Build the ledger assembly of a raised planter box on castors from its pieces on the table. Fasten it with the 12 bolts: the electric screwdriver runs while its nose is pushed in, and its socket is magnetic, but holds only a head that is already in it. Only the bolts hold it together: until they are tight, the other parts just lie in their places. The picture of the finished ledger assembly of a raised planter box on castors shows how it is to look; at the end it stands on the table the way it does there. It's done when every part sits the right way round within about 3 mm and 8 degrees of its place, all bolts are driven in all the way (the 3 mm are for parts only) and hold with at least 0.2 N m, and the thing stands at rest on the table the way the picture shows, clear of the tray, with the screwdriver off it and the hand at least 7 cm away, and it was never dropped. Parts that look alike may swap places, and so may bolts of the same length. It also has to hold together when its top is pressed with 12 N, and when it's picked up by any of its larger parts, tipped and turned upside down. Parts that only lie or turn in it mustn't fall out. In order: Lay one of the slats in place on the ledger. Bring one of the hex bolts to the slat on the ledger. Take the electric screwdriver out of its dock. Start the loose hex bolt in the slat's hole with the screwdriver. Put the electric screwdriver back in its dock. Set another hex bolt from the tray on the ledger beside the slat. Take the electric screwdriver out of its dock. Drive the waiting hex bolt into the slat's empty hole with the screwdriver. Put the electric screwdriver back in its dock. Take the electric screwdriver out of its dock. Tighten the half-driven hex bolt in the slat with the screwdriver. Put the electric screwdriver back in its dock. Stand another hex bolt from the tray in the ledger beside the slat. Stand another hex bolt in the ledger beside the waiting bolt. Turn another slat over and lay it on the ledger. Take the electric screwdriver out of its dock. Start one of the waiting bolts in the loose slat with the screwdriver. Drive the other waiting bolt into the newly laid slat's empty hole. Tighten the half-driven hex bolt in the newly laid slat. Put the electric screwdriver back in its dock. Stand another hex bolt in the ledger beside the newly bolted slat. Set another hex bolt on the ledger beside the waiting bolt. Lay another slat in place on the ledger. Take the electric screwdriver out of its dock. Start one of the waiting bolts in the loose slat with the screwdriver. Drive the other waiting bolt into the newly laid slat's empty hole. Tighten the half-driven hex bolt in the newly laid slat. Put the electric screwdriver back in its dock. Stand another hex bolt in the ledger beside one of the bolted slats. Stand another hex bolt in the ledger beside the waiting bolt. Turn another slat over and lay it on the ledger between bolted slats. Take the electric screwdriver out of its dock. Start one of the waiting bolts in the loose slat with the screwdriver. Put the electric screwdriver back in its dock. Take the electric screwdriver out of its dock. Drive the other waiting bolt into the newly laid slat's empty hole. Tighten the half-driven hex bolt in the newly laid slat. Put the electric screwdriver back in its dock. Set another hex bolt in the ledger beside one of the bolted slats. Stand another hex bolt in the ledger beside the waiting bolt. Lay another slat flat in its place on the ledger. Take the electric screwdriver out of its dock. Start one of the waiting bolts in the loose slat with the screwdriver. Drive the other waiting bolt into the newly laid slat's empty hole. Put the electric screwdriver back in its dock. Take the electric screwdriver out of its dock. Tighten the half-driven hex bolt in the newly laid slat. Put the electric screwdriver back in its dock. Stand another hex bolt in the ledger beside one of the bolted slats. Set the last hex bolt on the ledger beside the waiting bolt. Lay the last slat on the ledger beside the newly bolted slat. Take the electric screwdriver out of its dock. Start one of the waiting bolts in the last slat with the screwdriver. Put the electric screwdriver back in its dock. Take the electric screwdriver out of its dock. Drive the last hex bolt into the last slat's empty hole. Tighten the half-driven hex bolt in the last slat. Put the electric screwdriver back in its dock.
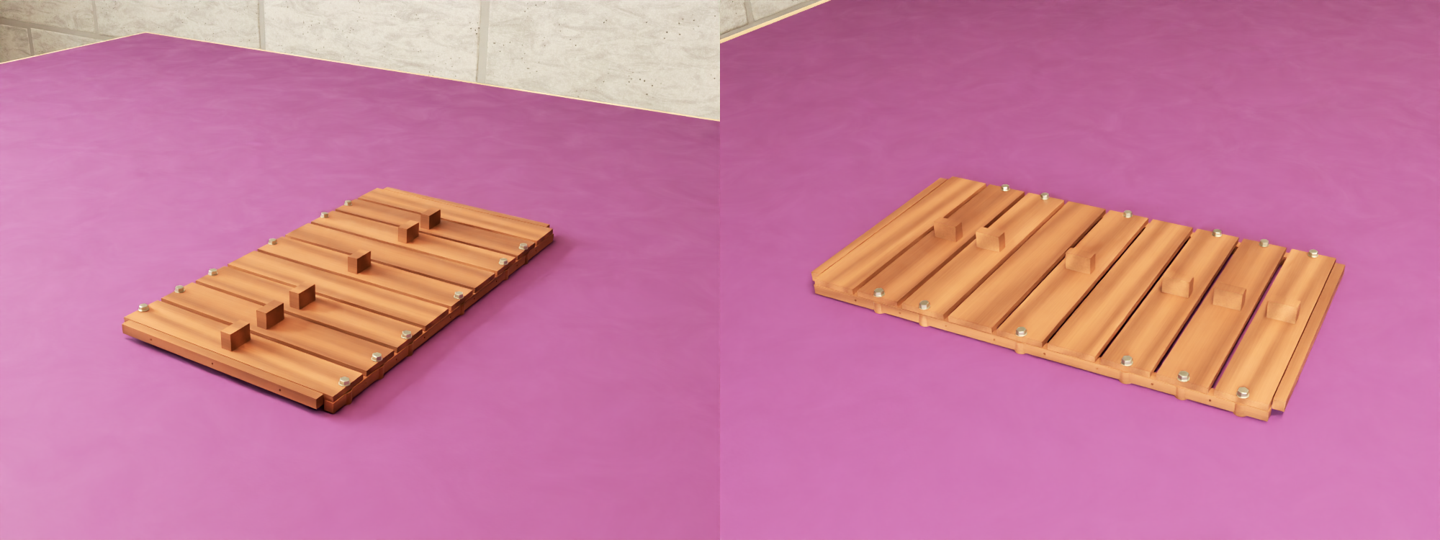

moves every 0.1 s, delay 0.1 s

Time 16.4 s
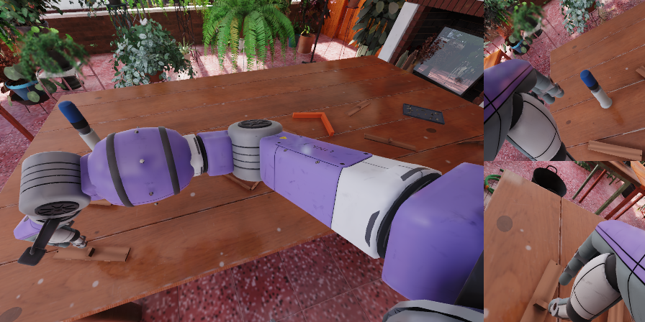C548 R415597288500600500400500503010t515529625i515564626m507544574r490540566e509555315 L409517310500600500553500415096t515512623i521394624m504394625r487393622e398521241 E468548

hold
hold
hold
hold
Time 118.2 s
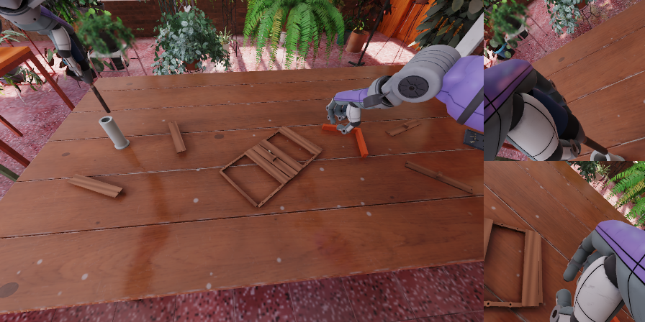C550 R568582358500600500471500596004t517533606i518561608m506543574r490540566e618523273 L400550376500600496532496405027t515473624i520431625m504431624r488432622e406525284 E495550

hold
L501498500
hold
hold
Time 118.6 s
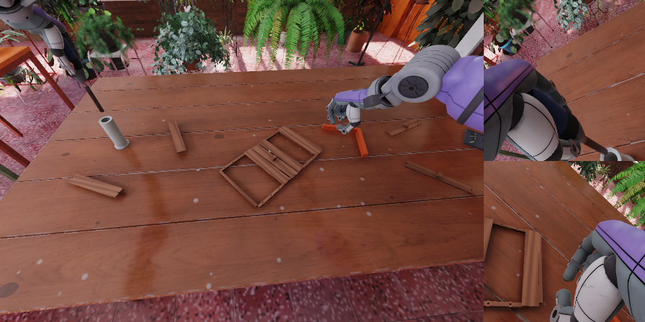C550 R568582358500600500471500596004t517533606i518561608m506543574r490540566e618523274 L397550376499600495534496406027t515473624i520431625m504431624r488432622e407524285 E495550

L500500499
L500502498
L500503498
L500503498
L500503498
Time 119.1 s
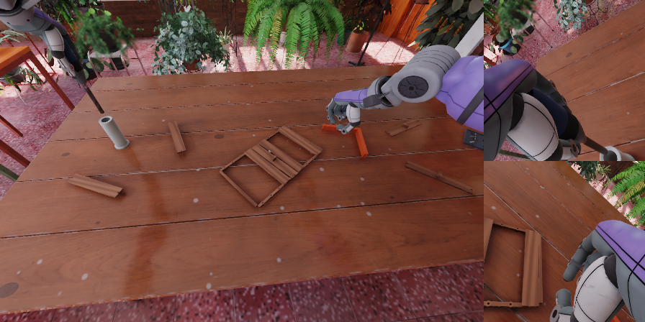C550 R568582358500600500470500596004t517533606i518561608m506543574r490540566e618523274 L397550376499600495534496406027t515473624i520431625m504431624r488432622e406525284 E495550

L500504498
L500504498
L500503498
L500503498
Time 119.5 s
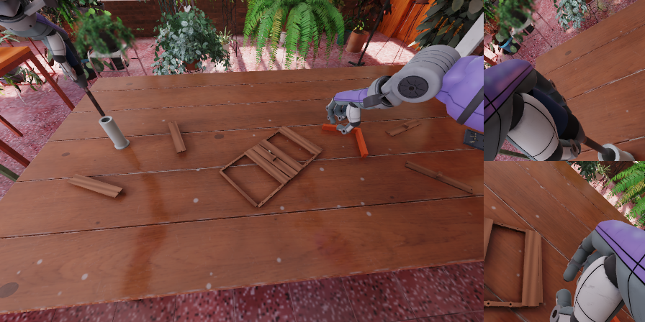C550 R568582358500600500470500596004t517533606i518561608m506543574r490540566e618523274 L397553375499600495534496406027t515473624i520431625m504431624r488432622e405527283 E495550

L500504498
L500504499
L499504500
L499504500
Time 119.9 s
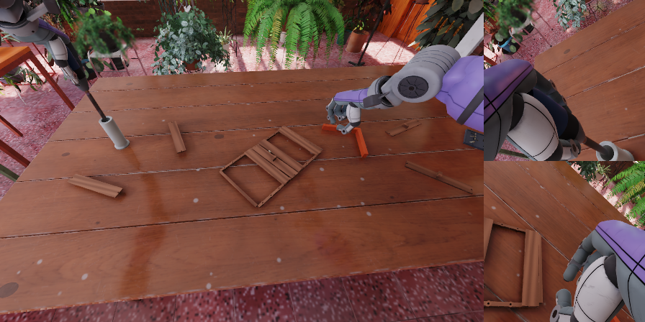C550 R568582358500600500470500596004t517533606i518561608m506543574r490540566e618523274 L397555374499600495534496406027t515473624i520431625m504431624r488432622e404528282 E495550

L500504500
L500504500
L500504500
L500504500
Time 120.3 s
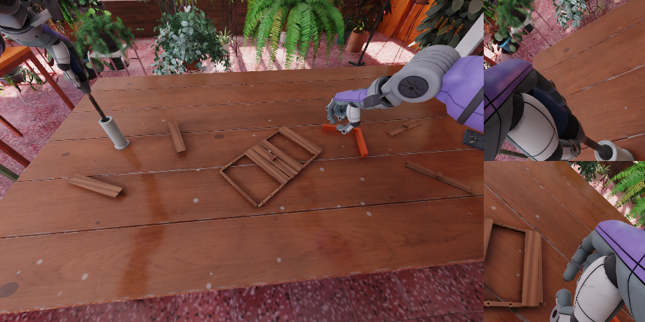C550 R568582358500600500471500596004t517533606i518561608m506543574r490540566e618523274 L397557374499600495534496406027t515473624i520431625m504431624r488432622e404529282 E495550

hold
hold
hold
hold
L500500500
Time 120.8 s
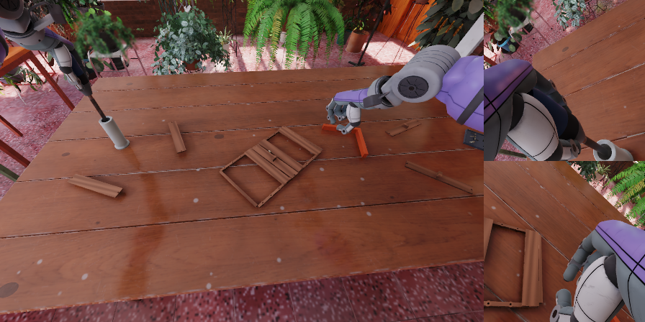C550 R568582358500600500471500596004t517533606i518561608m506543574r490540566e618523274 L397558374499600495534496406027t515473624i520431625m504431624r488432622e404530282 E495550

L500507500
L501515500
L501520499
L501523498
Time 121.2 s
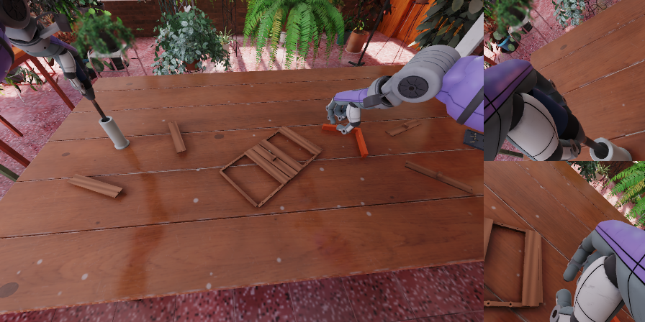C550 R568582358500600500471500596004t517533606i518561608m506543574r490540566e618523274 L397563374499600495534496406027t515473624i520431625m504431624r488432622e404532282 E495550

L500524498501500500500
L500523499
L499521499
L500516500i500515496
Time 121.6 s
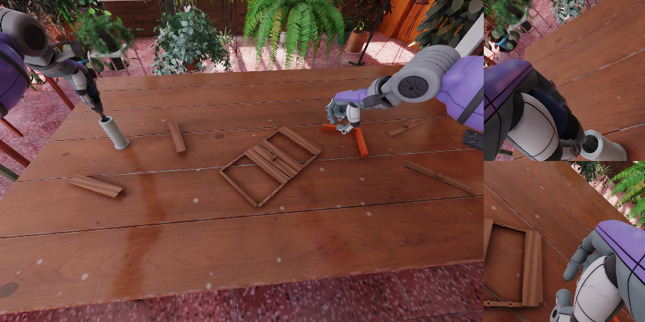C550 R568582358500600500470500596004t517533606i518561608m506543574r490540566e618523274 L397572374499600496534497406027t515473624i520431625m504431624r488432622e403537279 E495550

L500509500
hold
hold
hold
hold
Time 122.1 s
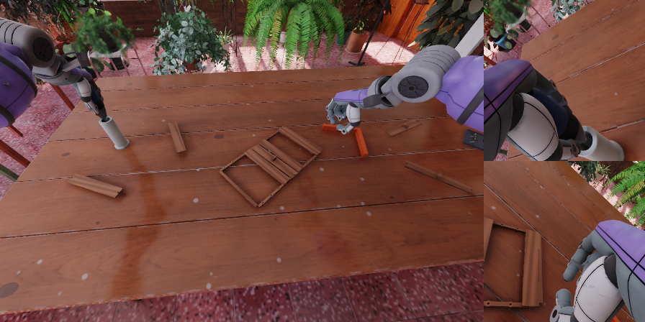C550 R568582358500600500471500596004t517533606i518561608m506543574r490540566e618523274 L397577374499600496534497406027t515473624i521431625m504431624r488432622e403539279 E495550

L500500500
L500503500
L501505500499500500500
L501505500
L501504500
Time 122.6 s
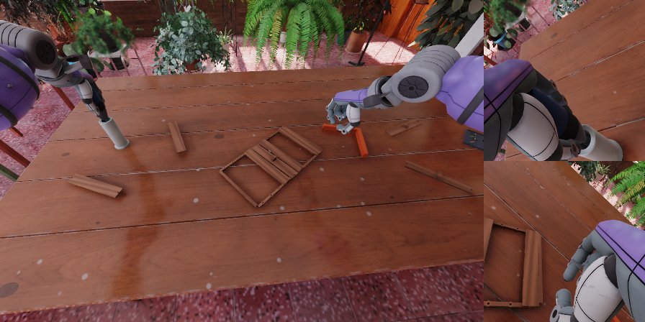C550 R568582358500600500471500596004t517533606i518561608m506543574r490540566e618523274 L397579374499600495534496406027t515473624i521431625m504431624r488432622e403540279 E495550

L500504500
L500499500
hold
hold
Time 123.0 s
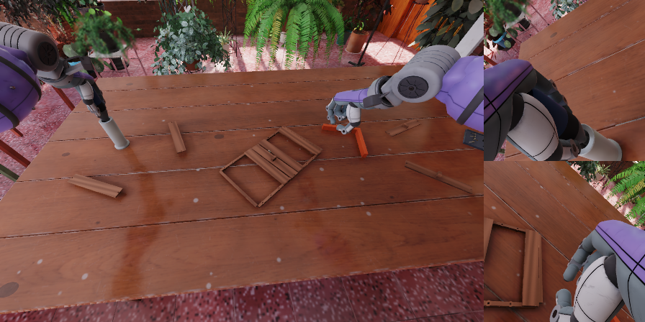C550 R568582358500600500471500596004t517533606i518561608m506543574r490540566e618523274 L397579374499600495534496406027t515473624i521431625m504431624r488432622e403540279 E495550

hold
Lm500507497
hold
hold
L500501500
L500503500
L500499500
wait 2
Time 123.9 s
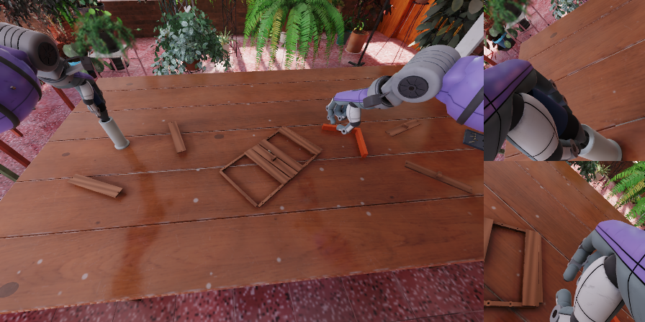C550 R568582358500600500471500596004t517533606i518561608m506543574r490540566e618523274 L397579374499600495534496406027t515473624i521431625m504431624r488432622e403540279 E495550

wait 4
L500500500t502484496i500509498m500504499
Lt500497500i500502500m500501500
Lt500501500i500499500m500499500r500499500
Lt500501500i500498500m500498500r500498500
Lt500501500i500498500m500498500r500497500
Lt500502500i500498500m500497500r500497500
Lt500509499i500493500m500493500r500491500
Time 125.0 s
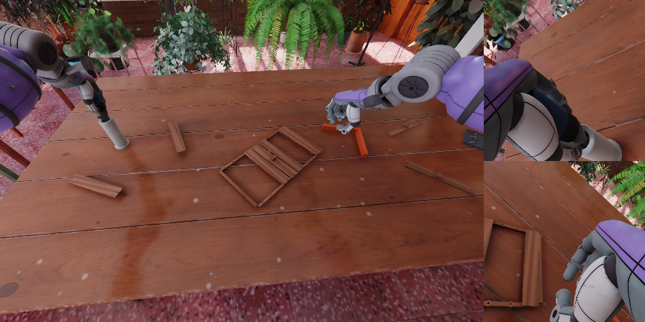C550 R568582358500600500471500596004t517533606i518561608m506543574r490540566e618523274 L397579374499600495534496406033t515476624i521428625m504429624r488430622e403540279 E495550

Lt500511499i500492500m500492500r500491500
Lt500508500i500495500m500495501r500493500
hold
Lt500503501i500497501m501497501r500496500
